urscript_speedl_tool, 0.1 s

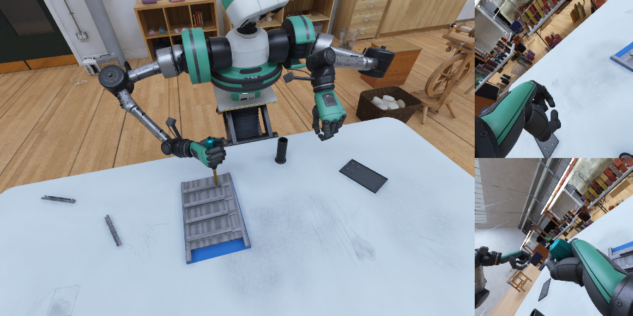R -48 487 546, 97 -4 25, 24 -16 -96, 0, tips 36 65 102, 20 36 70, 5 34 70, -9 30 67, -20 29 65. L 233 462 542, 0 100 0, -22 0 98, 0, tips 18 -37 106, 19 -58 107, 6 -43 74, -10 -40 66, -21 -39 60. Base. Camera 694, -4 71 70, 100 5 0

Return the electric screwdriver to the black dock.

speedl(in_tool([0.000, 0.000, 0.000, 0.00, 0.00, 0.00]), a=5) # right
rq_move(255) # right
set_thumb([0.000, 0.000, 0.000]) # right
set_index([0.000, 0.000, 0.000]) # right
set_middle([0.000, 0.000, 0.000]) # right
set_ring([0.000, 0.000, 0.000]) # right
set_little([0.000, 0.000, 0.000]) # right
speedl(in_tool([0.000, 0.000, 0.000, 0.00, 0.00, 0.00]), a=5) # left
rq_move(255) # left
set_thumb([0.000, 0.000, 0.000]) # left
set_index([0.000, 0.000, 0.000]) # left
set_middle([0.000, 0.000, 0.000]) # left
set_ring([0.000, 0.000, 0.000]) # left
set_little([0.000, 0.000, 0.000]) # left
set_base([0.000, 0.000, 0.00])
